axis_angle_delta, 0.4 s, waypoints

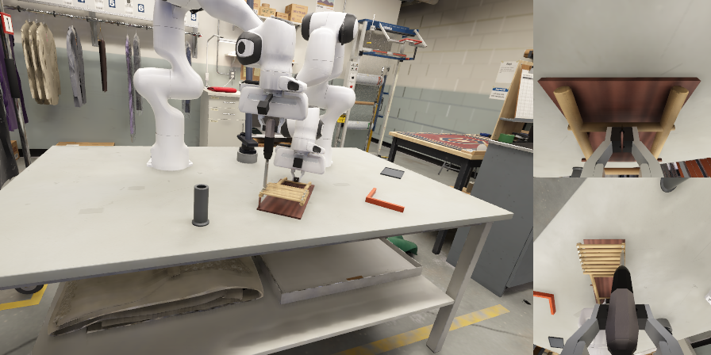R 507 -101 261, -2 1 -100, -61 -79 0, 27. L 356 92 36, 19 -15 -97, 61 80 0, 2. Camera 1292 -425 406, -87 36 -33, 35 93 10

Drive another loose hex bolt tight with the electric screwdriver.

right position: 0.6 0.7 0.8; rotation: 0.97 -0.15 0.19 0.1; gripper: 0.0
left position: -0.1 0.0 -0.6; rotation: 0.30 0.90 -0.31 0.8; gripper: 0.6
